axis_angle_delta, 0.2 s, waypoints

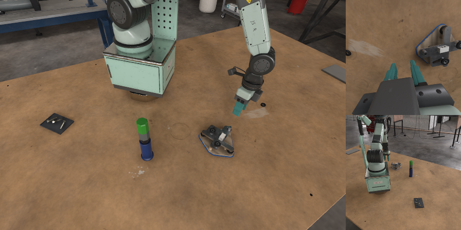R 103 458 95, 0 0 -100, 89 -45 0, 38. Camera 656 319 605, -65 -16 -75, -27 96 3

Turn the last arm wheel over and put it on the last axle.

position: -7.5 6.3 -1.4; rotation: -0.42 0.53 -0.74 1.3
